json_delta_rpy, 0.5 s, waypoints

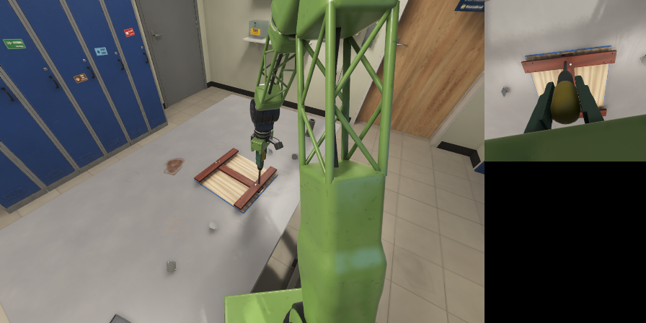R 642 51 181, -1 -1 -100, -82 57 0, 34. Base. Head -5 42. Camera 23 187 748, 74 -7 -67, -9 -100 0

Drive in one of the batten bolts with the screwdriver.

{"arm": {"position": {"x": 0.2, "y": -0.1, "z": -3.8}, "rotation": {"roll": 0.0, "pitch": 0.1, "yaw": -0.1}, "grip": 0.21}, "base": {"forward": 0.0, "left": -0.1, "turn_left": 0.0}, "head": {"pan": 0.1, "tilt": 0.1}}
